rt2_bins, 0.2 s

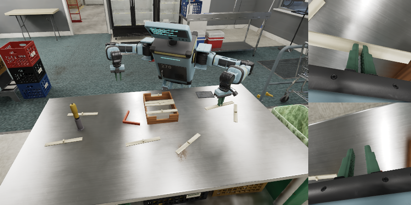R 411 -371 941, 1 -1 -100, -50 86 -1, 22. L 428 456 922, 0 0 -100, 67 -74 0, 7. Base. Camera 1532 400 1681, -74 -30 -60, -37 93 0

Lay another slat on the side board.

0 128 128 128 128 128 128 205 124 93 130 129 128 125 255 128 128 128
